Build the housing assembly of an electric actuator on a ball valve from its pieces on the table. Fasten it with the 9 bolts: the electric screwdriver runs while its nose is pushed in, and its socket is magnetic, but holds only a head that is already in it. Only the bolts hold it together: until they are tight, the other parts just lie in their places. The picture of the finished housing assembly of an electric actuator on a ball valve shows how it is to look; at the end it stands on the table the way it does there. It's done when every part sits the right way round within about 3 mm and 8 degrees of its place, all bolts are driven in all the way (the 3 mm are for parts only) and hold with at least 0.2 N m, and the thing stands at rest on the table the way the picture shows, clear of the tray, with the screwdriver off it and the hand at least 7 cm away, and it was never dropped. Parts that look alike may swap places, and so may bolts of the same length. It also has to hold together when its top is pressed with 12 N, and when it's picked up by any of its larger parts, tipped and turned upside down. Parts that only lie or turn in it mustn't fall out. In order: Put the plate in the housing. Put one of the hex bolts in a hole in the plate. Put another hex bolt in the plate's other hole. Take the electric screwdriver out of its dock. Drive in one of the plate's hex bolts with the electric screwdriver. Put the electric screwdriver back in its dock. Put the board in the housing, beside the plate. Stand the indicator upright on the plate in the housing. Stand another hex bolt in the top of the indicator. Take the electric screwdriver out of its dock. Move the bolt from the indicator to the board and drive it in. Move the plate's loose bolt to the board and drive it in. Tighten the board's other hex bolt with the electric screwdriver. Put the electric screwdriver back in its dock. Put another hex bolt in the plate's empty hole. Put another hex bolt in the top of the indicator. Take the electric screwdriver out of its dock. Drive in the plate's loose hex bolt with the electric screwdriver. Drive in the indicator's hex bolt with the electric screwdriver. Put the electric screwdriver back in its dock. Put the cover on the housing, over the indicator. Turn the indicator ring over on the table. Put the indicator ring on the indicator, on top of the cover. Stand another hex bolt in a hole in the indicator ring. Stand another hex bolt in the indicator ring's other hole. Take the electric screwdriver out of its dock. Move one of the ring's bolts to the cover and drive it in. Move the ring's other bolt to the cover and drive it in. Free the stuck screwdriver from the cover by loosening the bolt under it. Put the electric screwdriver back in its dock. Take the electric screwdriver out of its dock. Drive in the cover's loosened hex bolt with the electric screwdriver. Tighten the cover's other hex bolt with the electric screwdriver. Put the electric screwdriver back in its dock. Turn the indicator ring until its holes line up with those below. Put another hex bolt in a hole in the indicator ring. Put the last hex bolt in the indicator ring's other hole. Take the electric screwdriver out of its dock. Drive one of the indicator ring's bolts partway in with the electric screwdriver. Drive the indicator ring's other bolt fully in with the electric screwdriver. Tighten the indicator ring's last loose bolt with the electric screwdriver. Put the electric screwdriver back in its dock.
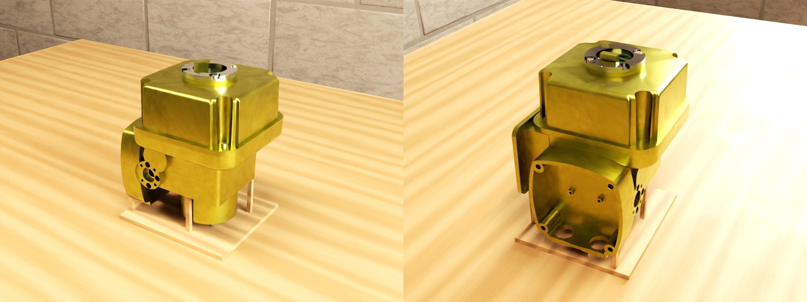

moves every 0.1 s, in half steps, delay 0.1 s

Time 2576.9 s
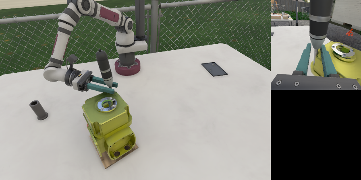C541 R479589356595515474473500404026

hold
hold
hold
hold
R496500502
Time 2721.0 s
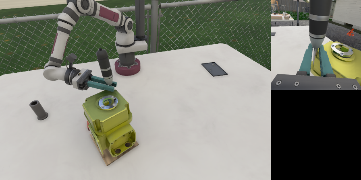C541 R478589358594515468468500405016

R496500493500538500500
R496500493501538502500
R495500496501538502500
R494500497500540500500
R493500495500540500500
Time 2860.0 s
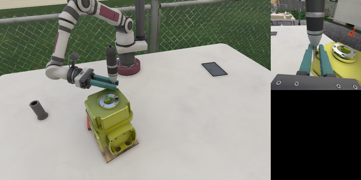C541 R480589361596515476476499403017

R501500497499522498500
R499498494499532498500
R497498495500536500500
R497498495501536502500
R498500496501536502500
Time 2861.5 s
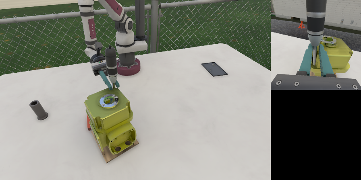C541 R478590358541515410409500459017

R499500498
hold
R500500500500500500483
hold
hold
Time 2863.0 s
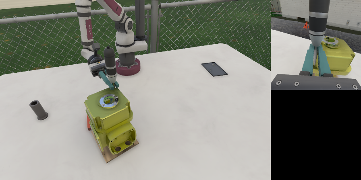C541 R479590358557515420419499442010

R501500502501474497500
R504500503501472497500
R503500501502472499500
R501498502502472499500
R502498504501472497500
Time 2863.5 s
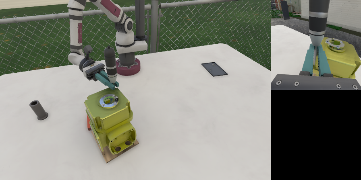C541 R479590359576515437436499423010

R502498504501472497500
R501500502502474499500
R501500502504472498500
R504500503502474499500
R504498503502474499500
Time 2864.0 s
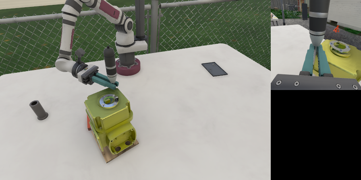C541 R480590360590516459459499409010

R502498504503472496500
R501498502503478496500
hold
R502500499502498499500
hold
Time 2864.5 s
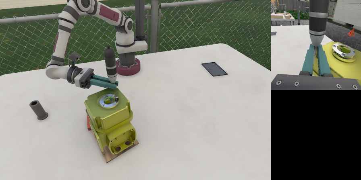C541 R480590361596515475475499403010

hold
hold
hold
hold
hold
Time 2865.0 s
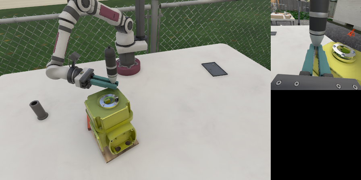C541 R480590361596515475475499403010

hold
R500500500504500498515
R500500500502500499507
hold
hold
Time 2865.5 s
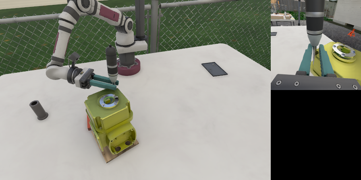C541 R480589361596515476476499403019

R500500500502502499500
R499498498502514499500
R500498496500528500500
R500498496500536500500
R498500496500536500500
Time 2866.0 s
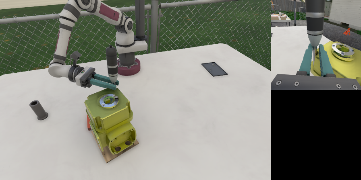C541 R480589360592515463463500407017

R497500495500536500500
R497500495501536502500
R495500496501536502500
R496500497500536500500
R496500497500536500500
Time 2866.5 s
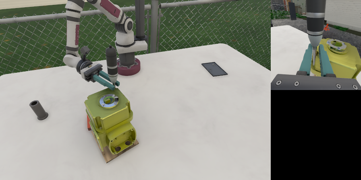C541 R479589359574515435434500425017

R498500496500536500500
R497500495500536500500
R495500496500536500500
R495500496500536500500
R495500498500534500500
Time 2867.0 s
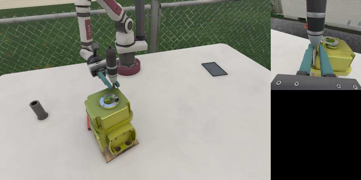C541 R478589358548515414413500451017

R497500499500522500500
hold
R499500498500502500500
R499500498500500500483
R500500500
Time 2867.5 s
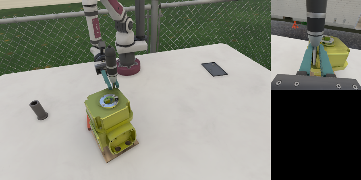C541 R477590358536515408407500463017

hold
hold
hold
hold
hold
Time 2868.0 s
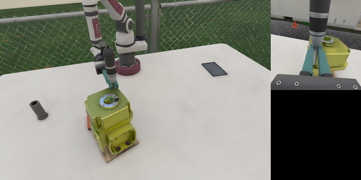C541 R478590358537515408407499463010

R499500498501490497500
R500500500501480497500
R500500500501474497500
R502500499502472499500
R503498501502472499500
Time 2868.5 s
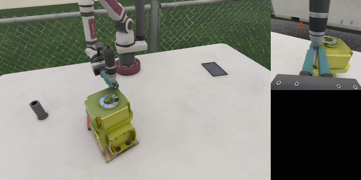C541 R478590358551515415414500449010

R503498501501474497500
R503498501501472497500
R503498501501472497500
R503498501501472497500
R501498502501472497500
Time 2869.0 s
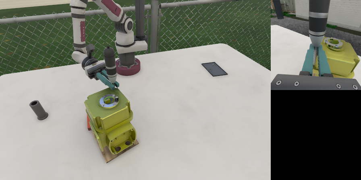C541 R479590359571516431430499428010

R501498502501472497500
R501498502501472497500
R501500502501472497500
R501500502502474499500
R502500504502474499500
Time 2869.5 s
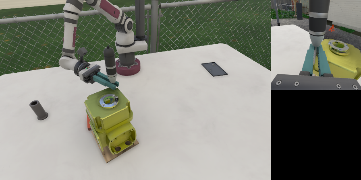C541 R480590360586515452452499412010

R502500504504472498500
R502500504504472498500
R502500504502474499500
R501500502501482497500
hold
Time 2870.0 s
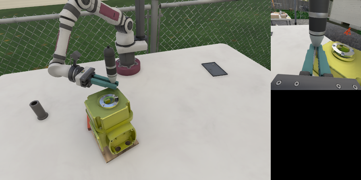C541 R480590361595516474474499403010

hold
hold
hold
hold
hold
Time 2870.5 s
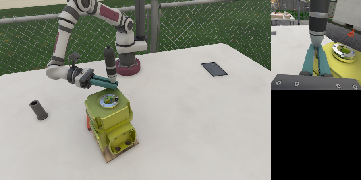C541 R480590361596515475475498403009

hold
hold
hold
R500500500504500500514
R500500500504500500507
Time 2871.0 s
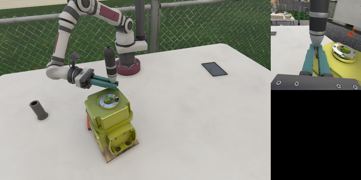C541 R480590361596515475475498403009

hold
hold
R499500498500506500500
R499500498500520500500
R498498496500532500500
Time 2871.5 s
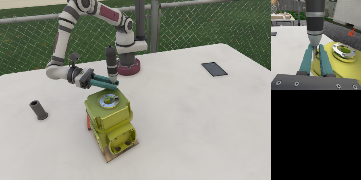C541 R480590360595515473472500404017

R497498495500538500500
R497500495500538500500
R498500496500536500500
R498500496500536500500
R497500495500536500500
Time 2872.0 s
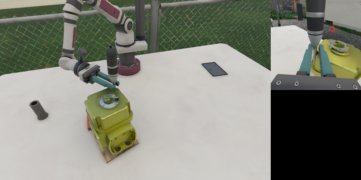C541 R480589359581515443442500419017

R497500495500536500500
R498500496500536500500
R496500497502536499500
R495500496502536499500
R495500496500536500500
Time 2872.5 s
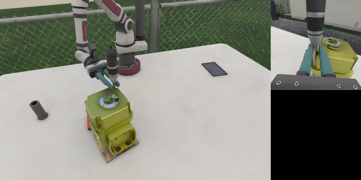C541 R478589358557515419418500442017

R496500497500536500500
R496500497500530500500
hold
R500500500500504500500
R500500500500500500483
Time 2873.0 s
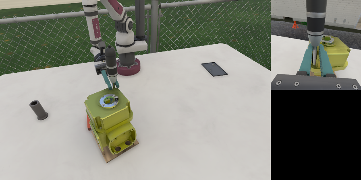C541 R478590358537515408407500463017

hold
hold
hold
hold
hold
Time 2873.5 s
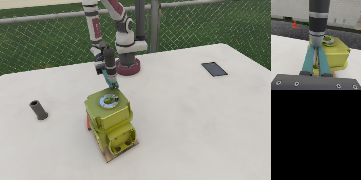C541 R478590358536515408407499463010

hold
hold
R497500499501496497500
R500498500501486497500
R501498502501476497500
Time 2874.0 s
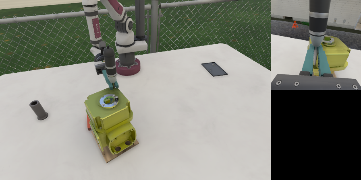C541 R478590358539515409408499461010

R501498502501472497500
R501498502501472497500
R500498500501472497500
R500498500501472497500
R501498502501472497500
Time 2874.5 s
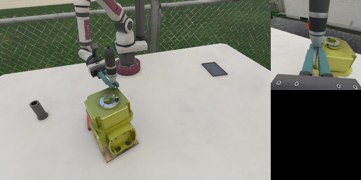C541 R479590358561515423422499438010

R501498502501474497500
R501498502501474497500
R501498502501474497500
R503500501501474497500
R502500504501474497500
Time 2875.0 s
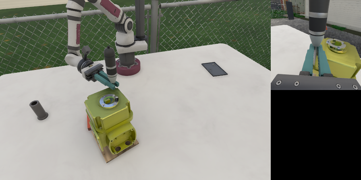C541 R479590359579515441440499420010

R502500504502474499500
R501500502502474499500
R501500502502472499500
R502498504502472499500
R502498504502474499500
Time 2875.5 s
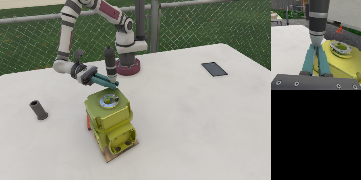C541 R480590360592516464464499407010

R501498502503480496500
R501498502503488496500
hold
hold
hold
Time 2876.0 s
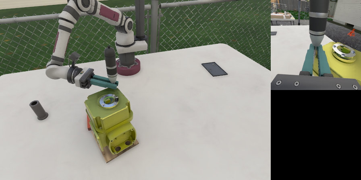C541 R480589361596516476476499403010

hold
hold
hold
hold
hold
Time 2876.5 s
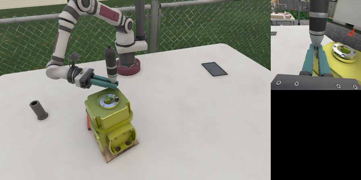C541 R480589361596515476476499403010

R500500500502500499514
R500500500502500499507
hold
hold
R500500500504500498500
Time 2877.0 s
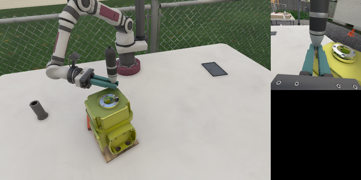C541 R480589361596515476475498403009

hold
R500500500502502499500
R499500498500514500500
R498498496500528500500
R498500496500534500500
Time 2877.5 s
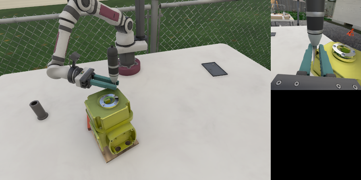C541 R480589360594515469469500405017

R497500495500536500500
R497500495500536500500
R498500496500536500500
R498500496500536500500
R498500496500536500500
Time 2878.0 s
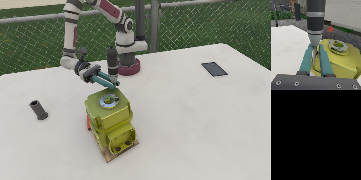C541 R479589359579514440439500420017

R498500496502536499500
R497500495502536499500
R497500495500536500500
R496500497501536502500
R496498497500536500500
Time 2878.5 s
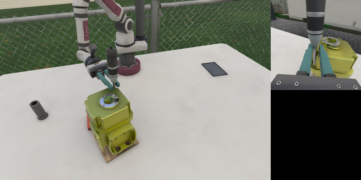C541 R479590358555515417417500445017

R496498497500536500500
R496500497500524500500
hold
hold
R500500500500500500483
